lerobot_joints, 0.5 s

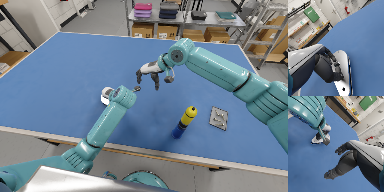R joints 80 15 -74 83 74 -61 -7, 533 51 892, 1 0 -100, 34 94 0, 80, tips 16 1 126, 21 95 126, 4 97 125. L joints 21 3 -26 108 -43 -106 76, 483 234 789, 17 13 -98, -41 -89 -19, 12, tips 17 -27 106, 18 -64 108, 7 -43 72. Torso joints 253. Base. Head 9 53. Camera 163 12 1299, 59 10 -80, 16 -99 0
{"right_j1.pos": 80.2, "right_j2.pos": 14.5, "right_j3.pos": -73.6, "right_j4.pos": 82.7, "right_j5.pos": 73.7, "right_j6.pos": -61.3, "right_j7.pos": -7.3, "right_grip.pos": 83, "right_thumb_x.pos": 15.5, "right_thumb_y.pos": 0.8, "right_thumb_z.pos": 125.7, "right_index_x.pos": 21.0, "right_index_y.pos": 94.8, "right_index_z.pos": 126.5, "right_middle_x.pos": 4.1, "right_middle_y.pos": 96.9, "right_middle_z.pos": 125.2, "left_j1.pos": 20.8, "left_j2.pos": 3.0, "left_j3.pos": -25.9, "left_j4.pos": 108.3, "left_j5.pos": -42.8, "left_j6.pos": -106.3, "left_j7.pos": 75.8, "left_grip.pos": 12, "left_thumb_x.pos": 17.1, "left_thumb_y.pos": -27.2, "left_thumb_z.pos": 106.3, "left_index_x.pos": 17.6, "left_index_y.pos": -64.1, "left_index_z.pos": 107.8, "left_middle_x.pos": 6.7, "left_middle_y.pos": -43.5, "left_middle_z.pos": 72.1, "t1.pos": 253.0, "forward.pos": 0.0, "left.pos": 0.0, "turn_left.pos": 0.0, "pan.pos": 9.2, "tilt.pos": 53.3}

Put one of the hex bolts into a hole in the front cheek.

{"right_j1.pos": 80.2, "right_j2.pos": 14.5, "right_j3.pos": -73.7, "right_j4.pos": 82.6, "right_j5.pos": 73.7, "right_j6.pos": -61.3, "right_j7.pos": -7.4, "right_grip.pos": 84, "right_thumb_x.pos": 15.5, "right_thumb_y.pos": 0.8, "right_thumb_z.pos": 125.6, "right_index_x.pos": 21.0, "right_index_y.pos": 94.8, "right_index_z.pos": 126.4, "right_middle_x.pos": 4.1, "right_middle_y.pos": 97.4, "right_middle_z.pos": 125.2, "left_j1.pos": 22.6, "left_j2.pos": 3.6, "left_j3.pos": -26.5, "left_j4.pos": 110.7, "left_j5.pos": -42.6, "left_j6.pos": -109.6, "left_j7.pos": 73.6, "left_grip.pos": 10, "left_thumb_x.pos": 17.1, "left_thumb_y.pos": -30.0, "left_thumb_z.pos": 105.9, "left_index_x.pos": 17.4, "left_index_y.pos": -64.1, "left_index_z.pos": 108.1, "left_middle_x.pos": 6.6, "left_middle_y.pos": -43.7, "left_middle_z.pos": 73.7, "t1.pos": 253.6, "forward.pos": 0.0, "left.pos": 0.0, "turn_left.pos": 0.0, "pan.pos": 9.2, "tilt.pos": 53.3}
